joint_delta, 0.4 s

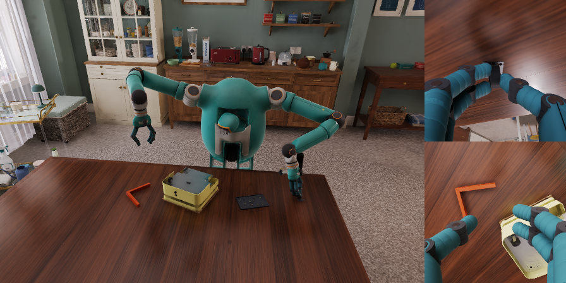R joints 61 111 -50 117 -71 83 76, 331 -440 272, 0 0 -100, -64 77 0, 40, tips 0 -29 145, 12 28 146, -12 27 147. L joints 53 75 -71 124 -130 83 -142, 365 354 40, 18 31 -94, -87 50 0, 6, tips 0 11 144, 12 -11 147, -12 -11 146. Torso joints 481. Base. Camera 1553 15 922, -89 -8 -46, -9 100 1

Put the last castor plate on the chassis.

R500500500500500500500499t500500500i500500500m500501499 L520522516521533516493494t500490496i500508497m500508497 B500500500
